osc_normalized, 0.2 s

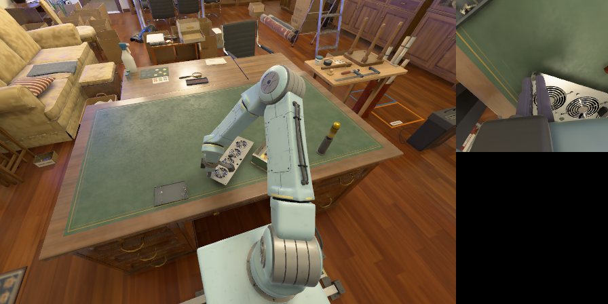R 493 100 807, 5 16 -99, 96 -29 0, 6. Base. Camera 14 161 1523, 62 -20 -76, -30 -95 0

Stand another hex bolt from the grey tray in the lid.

[0.005, 0.007, -0.019, 0.000, 0.000, 0.000, 1.00, 0.000, 0.000, 0.000]
